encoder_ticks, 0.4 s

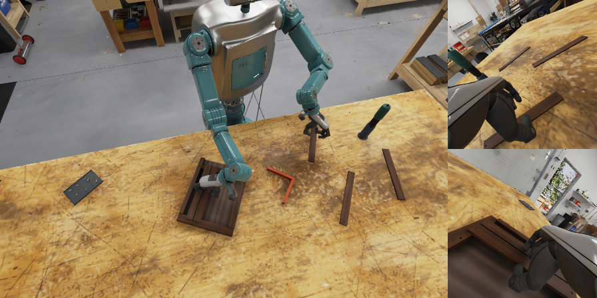R joints 55 11 5 49 -41 -111 120, 525 -487 28, 4 -25 -97, -74 -66 14, 21, tips 16 22 106, 17 72 108, 7 44 74. L joints 65 15 -66 90 21 -99 104, 574 78 71, 7 -19 -98, -74 -67 8, 20, tips 17 -22 107, 17 -71 107, 6 -43 74. Torso joints 254. Base. Camera 894 -604 961, -47 27 -84, 54 84 -3
2673,2178,2104,2607,1586,787,3413,21,16,22,106,17,72,108,7,44,74,2784,2224,1293,3077,2286,917,3232,20,17,-22,107,17,-71,107,6,-43,74,254,0,0,2048

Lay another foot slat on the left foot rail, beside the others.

2675,2184,2098,2667,1577,739,3370,21,16,22,106,17,72,108,7,44,74,2784,2224,1293,3077,2286,917,3232,20,17,-23,107,17,-71,107,7,-43,74,254,0,0,2048
